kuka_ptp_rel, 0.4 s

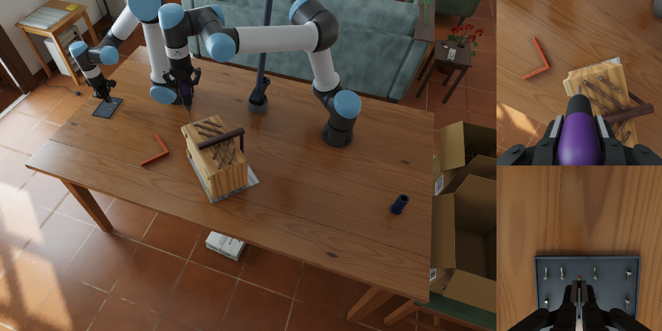R joints -78 -2 138 129 90 6, 258 -710 56, -2 12 -99, 100 9 -1, 2. L joints 48 23 56 80 90 78, 398 -155 385, 0 0 -100, -50 87 0, 35. Camera 1204 376 1169, -57 -20 -80, -34 94 0

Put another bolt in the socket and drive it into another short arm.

R: PTP_REL {A1 8.18, A2 -0.84, A3 -3.52, A4 -17.22, A5 -3.42, A6 6.09}
R: GRIP(0.0)
L: PTP_REL {A1 -0.64, A2 12.18, A3 -17.73, A4 -5.56, A5 0.00, A6 -0.63}
L: GRIP(25.7)
